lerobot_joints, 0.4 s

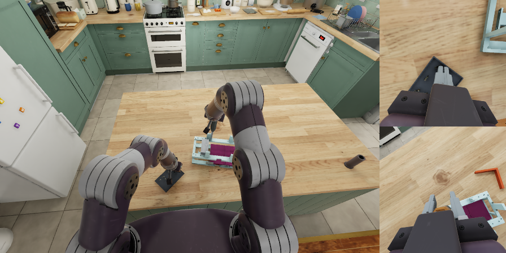R joints -5 49 2 97 80 -18 -55, 627 -205 260, 58 -25 -78, -42 -91 -1, 36. L joints -21 47 65 52 19 1 -19, 455 40 19, 25 -10 -96, -34 -94 1, 2. Torso joints 804. Base. Camera 19 -7 916, 64 -6 -76, -9 -100 0
{"right_j1.pos": -5.2, "right_j2.pos": 49.0, "right_j3.pos": 1.5, "right_j4.pos": 97.3, "right_j5.pos": 79.8, "right_j6.pos": -18.1, "right_j7.pos": -55.1, "right_grip.pos": 38, "left_j1.pos": -20.5, "left_j2.pos": 46.7, "left_j3.pos": 65.3, "left_j4.pos": 51.5, "left_j5.pos": 19.3, "left_j6.pos": 0.6, "left_j7.pos": -18.7, "left_grip.pos": 2, "t1.pos": 803.6, "forward.pos": 0.0, "left.pos": 0.0, "turn_left.pos": 0.0}

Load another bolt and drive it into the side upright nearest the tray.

{"right_j1.pos": -5.2, "right_j2.pos": 49.0, "right_j3.pos": 1.6, "right_j4.pos": 97.3, "right_j5.pos": 79.8, "right_j6.pos": -17.9, "right_j7.pos": -55.0, "right_grip.pos": 27, "left_j1.pos": -20.5, "left_j2.pos": 46.3, "left_j3.pos": 65.4, "left_j4.pos": 51.8, "left_j5.pos": 19.3, "left_j6.pos": 0.6, "left_j7.pos": -18.8, "left_grip.pos": 0, "t1.pos": 803.4, "forward.pos": 0.0, "left.pos": 0.2, "turn_left.pos": 0.0}
